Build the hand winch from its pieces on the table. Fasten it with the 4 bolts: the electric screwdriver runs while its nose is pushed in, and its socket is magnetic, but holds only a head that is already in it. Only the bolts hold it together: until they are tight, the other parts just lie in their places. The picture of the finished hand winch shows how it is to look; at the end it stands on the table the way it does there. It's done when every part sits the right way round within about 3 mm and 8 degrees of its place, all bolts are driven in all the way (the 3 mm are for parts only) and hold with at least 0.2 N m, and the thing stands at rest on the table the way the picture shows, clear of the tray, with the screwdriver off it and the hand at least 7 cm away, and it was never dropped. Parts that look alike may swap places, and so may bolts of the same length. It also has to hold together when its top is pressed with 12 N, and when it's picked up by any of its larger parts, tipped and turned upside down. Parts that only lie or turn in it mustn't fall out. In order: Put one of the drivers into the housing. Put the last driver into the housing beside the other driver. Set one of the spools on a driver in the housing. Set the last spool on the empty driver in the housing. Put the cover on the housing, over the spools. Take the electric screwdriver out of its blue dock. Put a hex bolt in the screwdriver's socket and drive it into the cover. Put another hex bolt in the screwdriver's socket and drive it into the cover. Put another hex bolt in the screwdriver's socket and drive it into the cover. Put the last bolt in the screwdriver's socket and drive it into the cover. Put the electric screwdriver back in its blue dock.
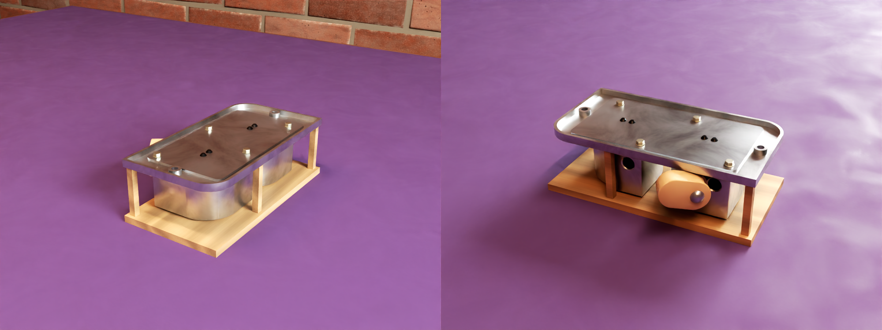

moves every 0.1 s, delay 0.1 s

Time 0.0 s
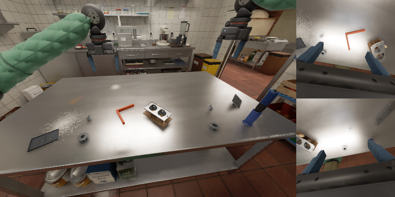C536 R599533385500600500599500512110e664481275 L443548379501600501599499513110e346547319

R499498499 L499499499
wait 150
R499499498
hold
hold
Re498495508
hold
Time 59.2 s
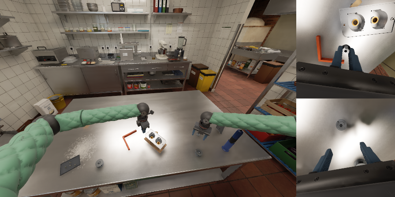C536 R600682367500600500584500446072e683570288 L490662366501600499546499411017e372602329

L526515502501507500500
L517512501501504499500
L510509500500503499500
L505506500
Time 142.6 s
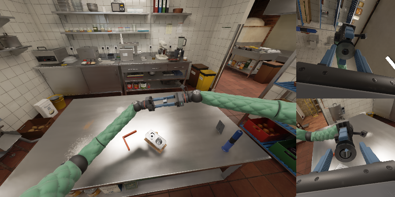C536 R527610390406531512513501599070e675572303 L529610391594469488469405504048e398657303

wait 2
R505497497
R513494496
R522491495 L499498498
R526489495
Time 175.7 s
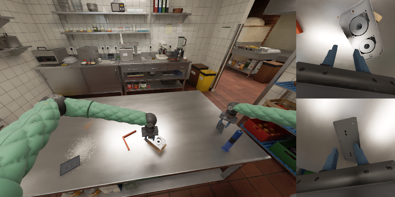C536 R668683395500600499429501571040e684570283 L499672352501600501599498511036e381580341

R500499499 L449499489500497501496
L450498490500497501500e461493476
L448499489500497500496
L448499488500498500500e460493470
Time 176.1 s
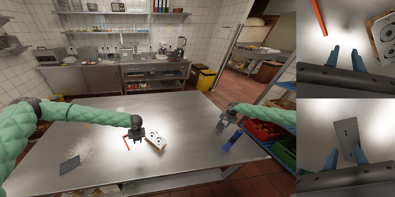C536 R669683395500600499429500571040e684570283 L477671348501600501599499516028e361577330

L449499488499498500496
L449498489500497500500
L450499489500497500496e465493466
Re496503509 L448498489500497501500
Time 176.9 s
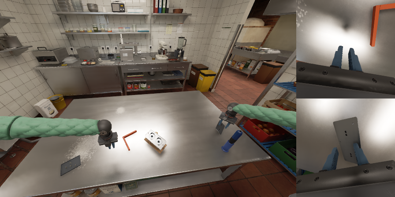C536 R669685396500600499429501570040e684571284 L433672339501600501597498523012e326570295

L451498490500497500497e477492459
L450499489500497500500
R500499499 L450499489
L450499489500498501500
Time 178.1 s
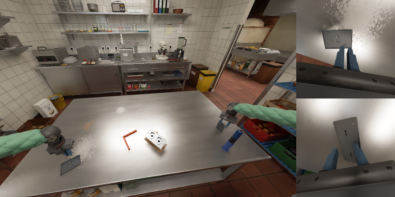C536 R670683396500600500429500571040e685570285 L369670326501600501594498535009e304562232

L487499496
L496499498500500500500
hold
hold
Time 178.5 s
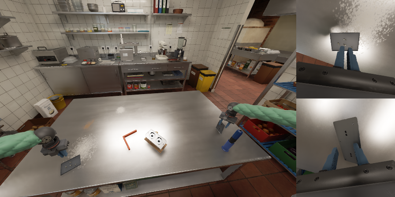C536 R670684396500600499429501571040e685570285 L364670325501600501594499535009e304562227

hold
L499500499
hold
R499499501
R498501502
R497502503
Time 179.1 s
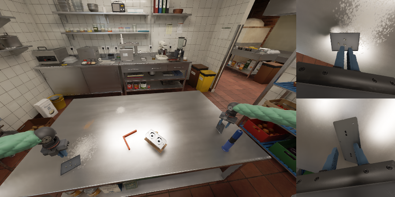C536 R670683396500600499429501571040e685570286 L364670325501600501594499535009e304562227

R496501503
R496501502
R496501502
R496501502
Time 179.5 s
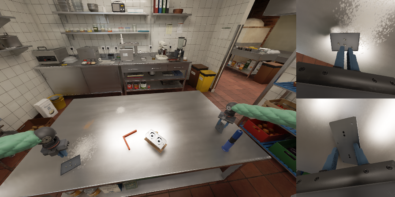C536 R668685398500600499429500571041e684571288 L364670325501600501594499535009e304562227

R496502502
R496502502
R496502502
R497502502
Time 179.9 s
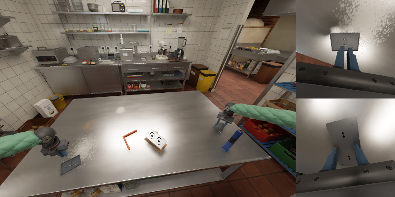C536 R667686400500600499429500571040e683572289 L364670325501600501594499535009e304562227

R497502502
R498502501
R499503500
hold
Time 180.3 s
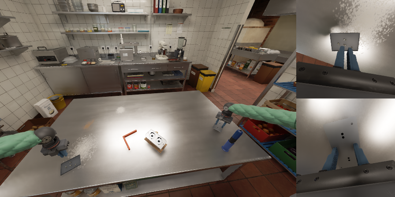C536 R666688401500600499429501571041e683573291 L364670325501600501594499535009e304562227

R500499499
R499499500
hold
hold
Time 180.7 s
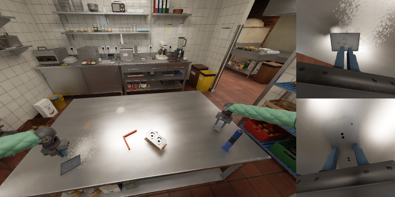C536 R666688401500600499429501571041e683573291 L364670325501600501594499535009e304562227

R500499499
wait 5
R500498499
R500496499
R500495499
hold
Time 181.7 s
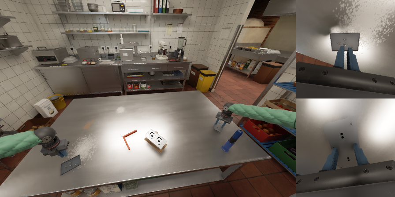C536 R666687401500600499429501571040e683573291 L364670325501600501594499535009e304562227

R499497499500500500540
R499498499500500500540
R499498499500500500540
R500498499500500500533
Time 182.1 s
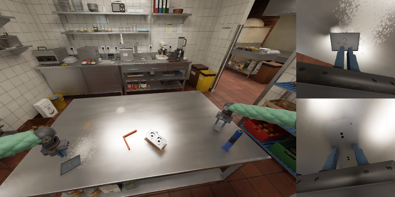C536 R666687401500600499429501570049e683573291 L364670325501600501594499535009e304562227

hold
hold
R499500499
R499503499
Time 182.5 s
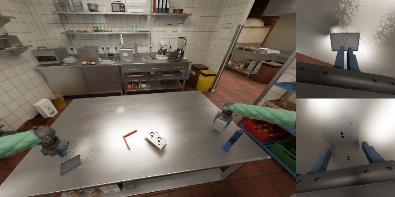C536 R666687401500600499429501570082e683573290 L364670325501600501594499535009e304562227

R499505500
hold
hold
R499498499
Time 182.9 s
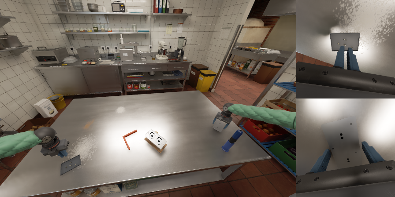C536 R666689401500600499429501571082e682574291 L364670325501600501594499535009e304562227

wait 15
R500497499500500499500
hold
hold
hold
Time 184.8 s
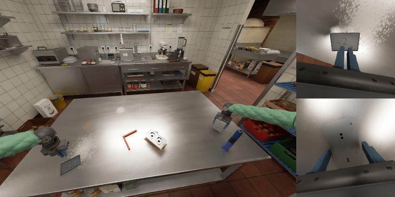C536 R666689401501600499429501570082e682573291 L364670325501600501594499535009e304562227

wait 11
R499498498501500500460
R499498498501500500460
R500498499500500500460
R500498500500500500490
R500498500500500500490
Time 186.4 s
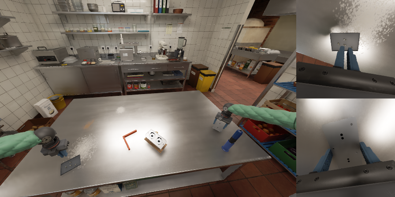C536 R666689401501600500429501570071e682573291 L364670325501600501594499535009e304562227

R500498499500500500490
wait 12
R499496499
R499492499
R494486498500498500500
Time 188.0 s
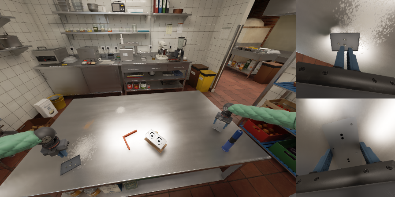C536 R666689401501600500429501570071e682573291 L364670325501600501594499535009e304562227

R487480496500496500500
R474480494500492500500
R461485493500488500500
R453490492500485500500
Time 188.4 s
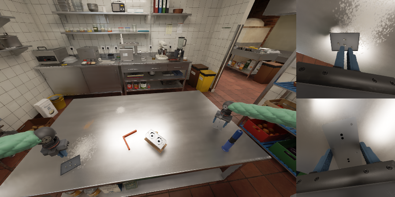C536 R660682400501600500425501566071e683571289 L364670325501600501594499535009e304562226

R450492491500483500500e495500511
R449492491500483500500
R448492491500483500500
R449493490500483501500
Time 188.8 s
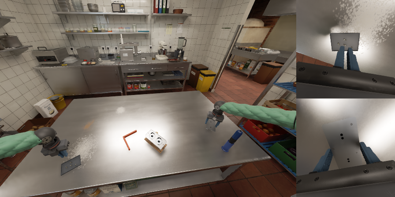C536 R639680396501600500411501545071e683572290 L364671325501600501594499535009e304562227

R449491490500483501500
R450491491500484500500e491502520
R449492491500484500500
R449491492499483500500
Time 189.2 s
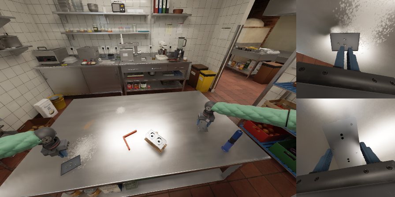C536 R620678393501600500403501524071e681572295 L364671325501600501594499535009e304563227

R450492491499483500500
R449493491500483501500
R451493490500483501500e484504525
R449492489500483500500
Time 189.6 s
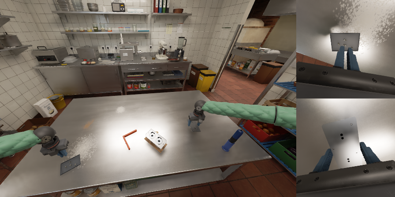C536 R598673390501600500400501499071e676573303 L364670325501600501594499535009e304562226

R450493490500484500500
R448493490500483501500
R450492491500483501500e477504531
R449492490500483500500
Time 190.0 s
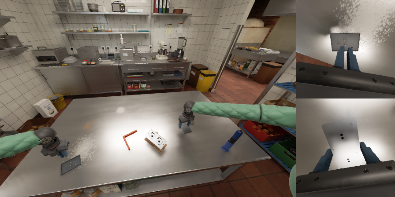C536 R573672385500600500404500471071e669576314 L364671325501600501594499535009e304562227

R450492490500484500500
R451492491500484500500
R452492491500484501500e470504532
R456494491500485501500
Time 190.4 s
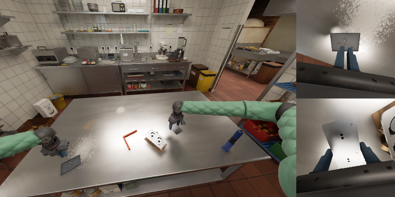C536 R554669382501600500413500450071e659578327 L364671325501600501594499535009e304562226

R459495492500486500500
R466497493500488500500
R475501495500491501500
R485503496500495501500
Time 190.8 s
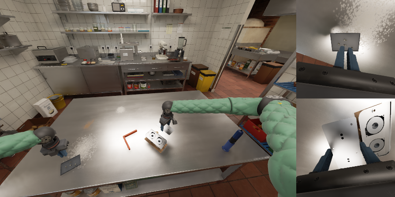C536 R535667378501600500426500432071e648579337 L365670325501600501593499535009e305562226

R491503497500496500500
R495502498
R498501498
R501500499
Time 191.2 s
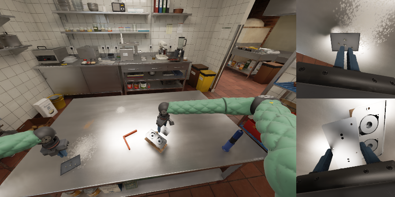C536 R528669377500600500432500426071e644580340 L365670325501600501594499535009e305562226

hold
R501499499
hold
hold
hold
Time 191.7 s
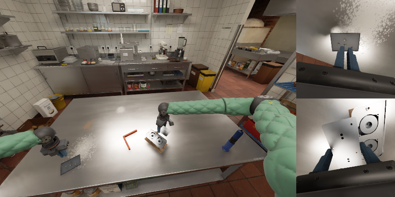C536 R528670377500600500432500426071e644581340 L365670325501600501594499535009e305562226

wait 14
R500498499
R499499497
R495499492
R488500485
R483501479
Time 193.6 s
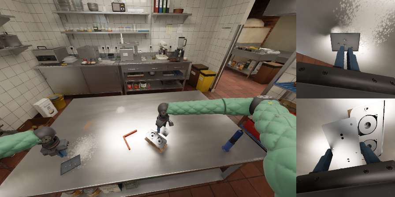C536 R527670376500600500432500427071e643581341 L365670325501600501594499535009e305562226

R481502477e486505509
R483502479501500501500
R486504482
R491507486
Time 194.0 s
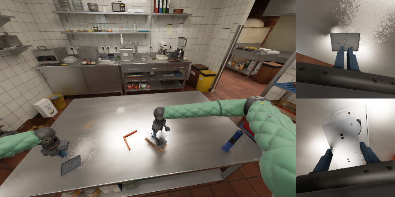C536 R519672367500600501432500427071e639584343 L365671325501600501593499535009e305562226

R495506492
R498506495
R499506497
R500504499
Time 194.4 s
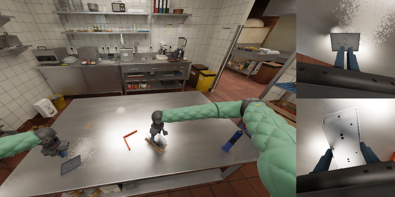C536 R516676363500600501432500426071e637587344 L365671325501600501593499535009e305562226

hold
R501500499
hold
hold
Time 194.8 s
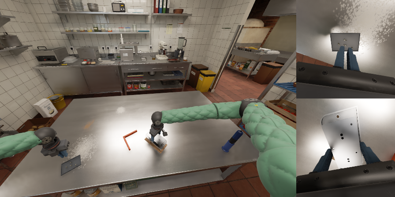C536 R516677363500600501432500426071e636588344 L365671325501600501594499535009e305562226

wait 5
R501499499
R501501499
R501503499
R501503499
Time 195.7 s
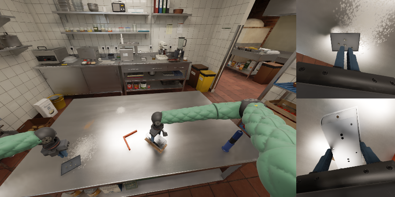C536 R516678363500600501432500426071e636589344 L365671325501600501593499535009e305562227

R501502499
hold
R501499500
hold
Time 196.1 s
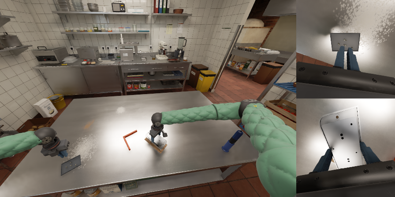C536 R516680363500600501432500426071e636589344 L365671325501600501594499535009e305562226

hold
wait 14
R501499499
R500500499
R500501499
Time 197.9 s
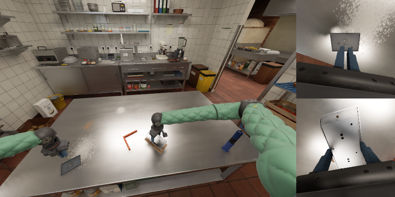C536 R516680363500600501432500426071e636589344 L365671325501600501594499535009e305562226

R501501499
R501500499
R501500499
R501502499500500499500
R501498499500500500500
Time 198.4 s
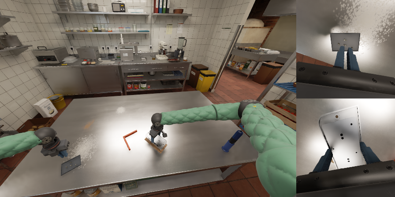C536 R516681363500600501432500426071e636590344 L365671325501600501593499535009e305562227

hold
hold
hold
hold
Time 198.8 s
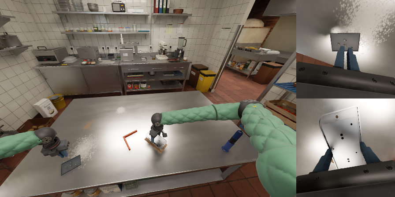C536 R516681363500600500432500426071e636590344 L365671325501600501594499535009e305562227

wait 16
R501499499500500500514
R501499499500500500507
hold
hold
hold
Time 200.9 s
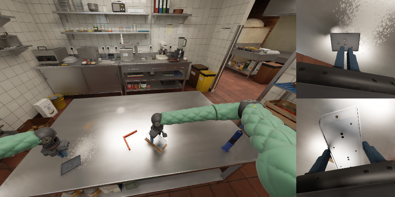C536 R516681363500600500432500426085e636590344 L365671325501600501594499535009e305562227

hold
hold
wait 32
R501496499
R502492499
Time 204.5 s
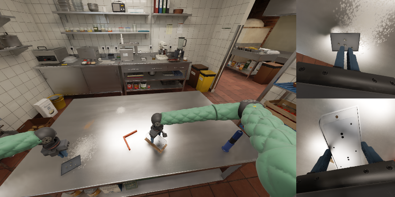C536 R516681363500600500432500426078e636590344 L365671325501600501594499535009e305562227

R505484500500503500500
R511478501500507500500
R525477503500515500500
R540480505500524500493
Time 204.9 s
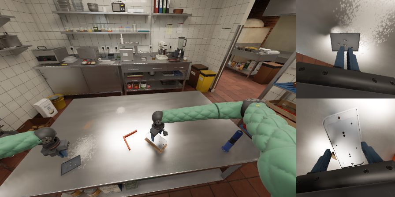C536 R518675363500600501429500430078e638587343 L365671325501600501594499535009e305562226

R547483506500529500500
R550485506500532500497
R551484506500533500500e534488469
R549484505499532500497
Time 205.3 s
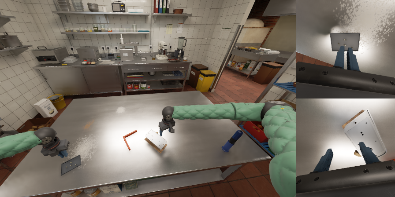C536 R534668366500600501409500459069e654583331 L365671325501600501594499535009e305562227

R550484507499533500500
R551485507500533500500
R553485508500533500500
R552484508500532500496e523486469
